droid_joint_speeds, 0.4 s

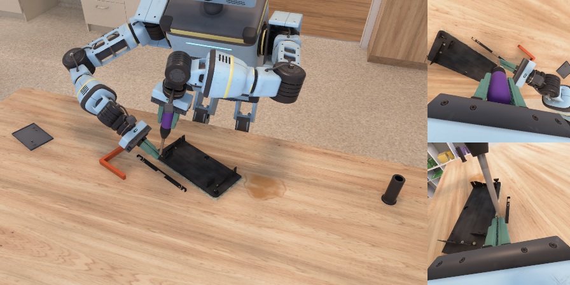R joints 87 51 -80 108 -74 33 -47, 490 -83 77, 14 84 -53, 98 -17 -1, 2. L joints 123 15 -81 87 -79 87 -107, 505 -25 244, -4 -25 -97, 0 -97 25, 34. Torso joints 385. Base. Camera 1341 382 942, -73 -22 -65, -30 95 1

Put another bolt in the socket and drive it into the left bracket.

[0.00, 0.00, -0.01, 0.01, -0.01, -0.01, 0.02, 1.00, 0.00, 0.00, 0.00, 0.00, 0.00, 0.00, 0.00, 0.77, 0.000, 0.000, 0.000, 0.000]
